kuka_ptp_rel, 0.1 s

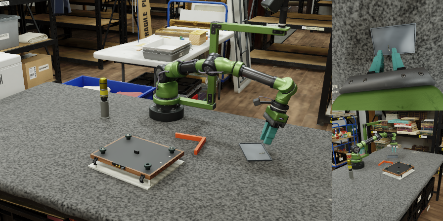R joints -62 67 36 42 -79 111 -73, 192 526 68, 16 -23 -96, -83 -56 0, 26. Camera 1615 794 731, -84 -41 -36, -44 90 1

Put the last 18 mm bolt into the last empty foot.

PTP_REL {A1 -0.06, A2 0.11, A3 -0.01, A4 0.05, A5 0.07, A6 -0.18, A7 0.21}
